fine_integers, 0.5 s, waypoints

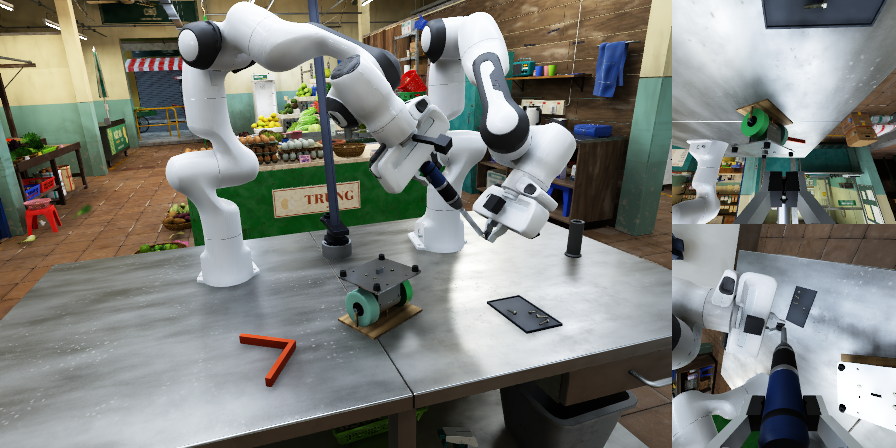R 489 93 360, 0 64 -77, 31 -73 -61, 31. L 489 246 195, 0 -62 -79, 100 0 0, 3. Camera 1300 -319 541, -92 23 -31, 25 97 -5
48940,9307,35953,-24218,-3824,-1445,3123,48871,24623,19498,18434,18379,-6376,270

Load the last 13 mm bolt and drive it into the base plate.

48942,9289,36032,-24185,-3820,-1451,0,48882,24310,19924,18438,18373,-6387,0
